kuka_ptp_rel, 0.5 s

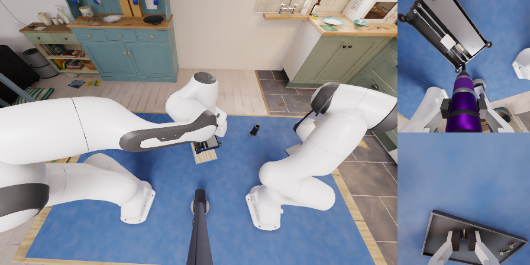R joints -24 28 -19 141 36 15 58, 358 -705 17, 0 0 -100, -72 69 0, 12. L joints 32 -25 24 138 11 66 25, 277 -3 363, 0 0 -100, -42 -91 0, 37. Camera -89 3 901, 55 2 -83, 4 -100 0

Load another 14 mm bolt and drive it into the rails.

R: GRIP(6.5)
L: PTP_REL {A1 0.05, A2 0.17, A3 0.06, A4 0.43, A5 0.01, A6 -0.60, A7 0.02}
L: GRIP(0.0)
